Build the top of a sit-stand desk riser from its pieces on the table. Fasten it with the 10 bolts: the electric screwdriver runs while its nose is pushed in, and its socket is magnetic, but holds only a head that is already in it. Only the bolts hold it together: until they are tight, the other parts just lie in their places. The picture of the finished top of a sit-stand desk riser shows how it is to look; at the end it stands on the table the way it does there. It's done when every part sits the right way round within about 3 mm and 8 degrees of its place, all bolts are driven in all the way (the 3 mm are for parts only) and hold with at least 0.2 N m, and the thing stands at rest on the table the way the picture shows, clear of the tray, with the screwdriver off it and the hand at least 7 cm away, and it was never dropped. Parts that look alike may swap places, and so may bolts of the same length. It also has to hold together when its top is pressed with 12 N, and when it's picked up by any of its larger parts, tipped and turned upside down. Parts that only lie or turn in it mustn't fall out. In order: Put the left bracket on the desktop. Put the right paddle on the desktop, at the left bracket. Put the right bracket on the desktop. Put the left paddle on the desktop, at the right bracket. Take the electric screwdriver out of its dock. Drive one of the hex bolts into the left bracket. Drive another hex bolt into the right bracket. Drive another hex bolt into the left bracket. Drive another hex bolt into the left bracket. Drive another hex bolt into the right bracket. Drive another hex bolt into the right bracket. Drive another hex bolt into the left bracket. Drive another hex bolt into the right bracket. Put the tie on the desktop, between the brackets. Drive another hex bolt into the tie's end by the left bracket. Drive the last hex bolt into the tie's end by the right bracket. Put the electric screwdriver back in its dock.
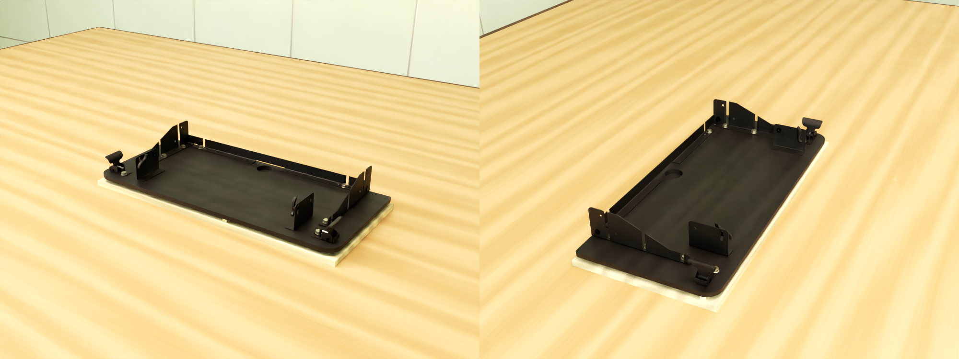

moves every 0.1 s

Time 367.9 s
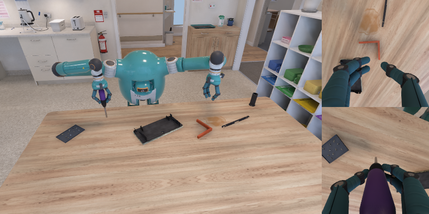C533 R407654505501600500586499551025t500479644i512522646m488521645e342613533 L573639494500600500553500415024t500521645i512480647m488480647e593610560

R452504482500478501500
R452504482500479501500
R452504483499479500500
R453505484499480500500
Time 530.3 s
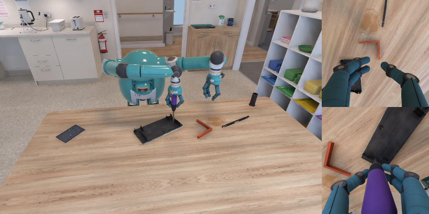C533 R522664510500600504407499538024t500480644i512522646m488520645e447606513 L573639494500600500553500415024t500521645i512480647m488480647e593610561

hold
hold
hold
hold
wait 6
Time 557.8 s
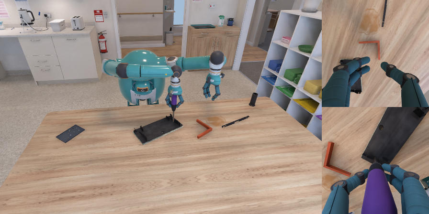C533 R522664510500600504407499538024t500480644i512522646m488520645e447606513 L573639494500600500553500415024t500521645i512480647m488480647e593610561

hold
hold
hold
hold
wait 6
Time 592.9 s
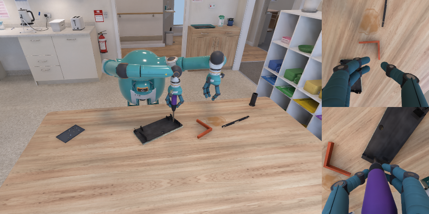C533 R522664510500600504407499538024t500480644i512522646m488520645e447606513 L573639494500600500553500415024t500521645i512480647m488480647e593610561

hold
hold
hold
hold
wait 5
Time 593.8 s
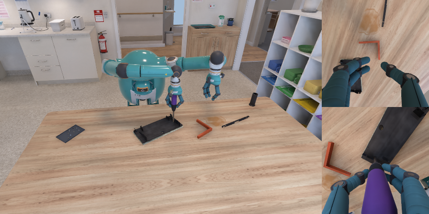C533 R522664510500600504407499538024t500480644i512522646m488520645e447606513 L573639494500600500553500415024t500521645i512480647m488480647e593610561

hold
hold
hold
hold
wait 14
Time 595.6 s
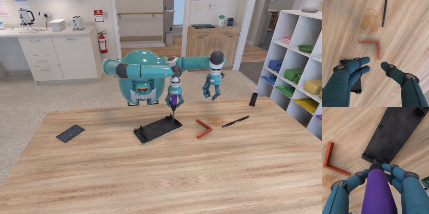C533 R522664510500600504407499538024t500480644i512522646m488520645e447606513 L573639494500600500553500415024t500521645i512480647m488480647e593610561

hold
Rm500479491
hold
hold
Ri500476490
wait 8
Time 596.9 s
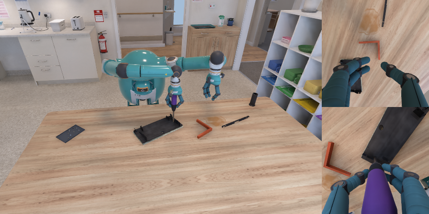C533 R522664510500600504407499538024t500480644i512522646m488520645e447606513 L573639494500600500553500415024t500521645i512480647m488480647e593610561

hold
hold
hold
hold
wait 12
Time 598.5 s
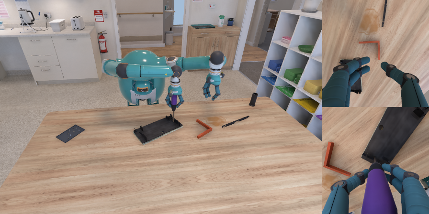C533 R522664510500600504407499538024t500480644i512522646m488520645e447606513 L573639494500600500553500415024t500521645i512480647m488480647e593610561

hold
hold
hold
hold
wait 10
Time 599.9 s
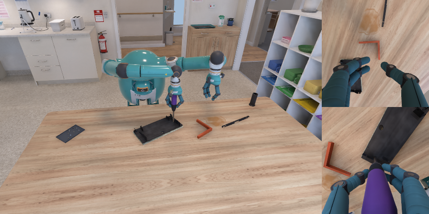C533 R522664510500600504407499538024t500480644i512522646m488520645e447606513 L573639494500600500553500415024t500521645i512480647m488480647e593610561

hold
hold
hold
Rm500479492
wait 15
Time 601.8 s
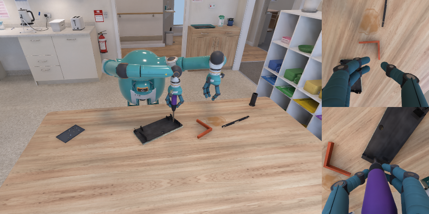C533 R522664510500600504407499538024t500480644i512522646m488520645e447606513 L573639494500600500553500415024t500521645i512480647m488480647e593610561

hold
hold
hold
hold
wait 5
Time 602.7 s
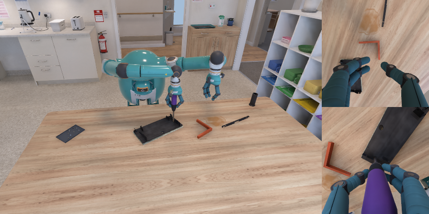C533 R522664510500600504407499538024t500480644i512522646m488520645e447606513 L573639494500600500553500415024t500521645i512480647m488480647e593610561

hold
hold
hold
hold
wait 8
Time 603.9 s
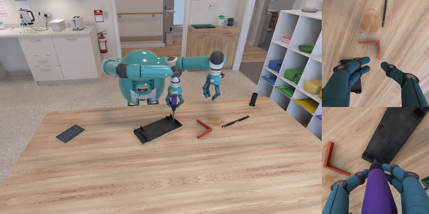C533 R522664510500600504407499538024t500480644i512522646m488520645e447606513 L573639494500600500553500415024t500521645i512480647m488480647e593610561

R501499501500500501500
R503500502
R504501504
R504501504
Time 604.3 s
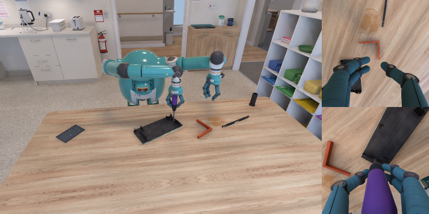C533 R523665511500600504407498538024t500480644i512522646m488520645e448607514 L573639494500600500553500415024t500521645i512480647m488480647e593610561

R503501503
R502502502
R501503501
R500503501
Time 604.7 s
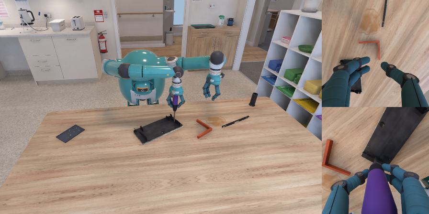C533 R524666512500600504407498538024t500480644i512522646m488520645e449607514 L573639494500600500553500415024t500521645i512480647m488480647e593610561

R500502500
R500502500
R500501500
R499501500
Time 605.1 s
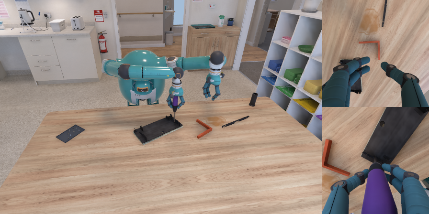C533 R524667512500600504407498538024t500480644i512522646m488520645e449608514 L573639494500600500553500415024t500521645i512480647m488480647e593610561

hold
Rt500526487
R500501500
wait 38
R500503500
R500506500
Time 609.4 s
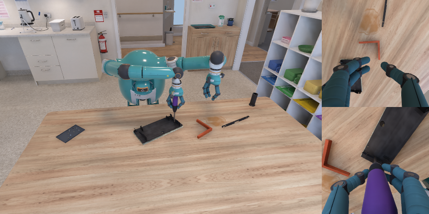C533 R524667512500600504407498538024t500480644i512522646m488520645e449608513 L573639495500600500553500415024t500521645i512480647m488480647e593610561

R500507500
R500507500
R500507500
R500508500
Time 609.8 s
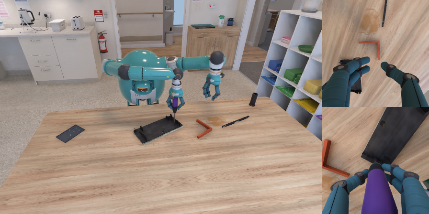C533 R523669512500600504407498538024t500480644i512522646m488520645e449609513 L573639495500600500553500415024t500521645i512480647m488480647e593610560

R500508501
R500509501
R500510500
Rt500527487i500477491
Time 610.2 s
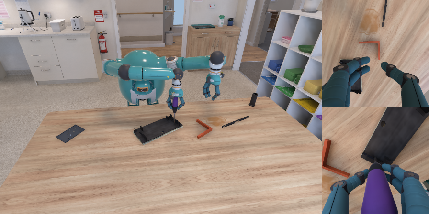C533 R524669512500600504407498537024t500480643i512522646m488520645e449609513 L573639495500600500553500415024t500521645i512480647m488480647e593610561

hold
hold
hold
R499511500
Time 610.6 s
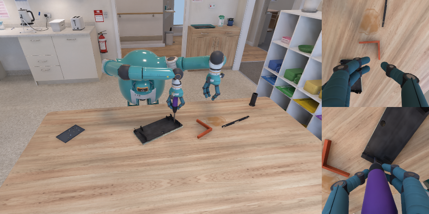C533 R524669512500600504407499538024t500480644i512522646m488520645e449609513 L573639495500600500553500415024t500521645i512480647m488480647e593610561

hold
hold
hold
hold
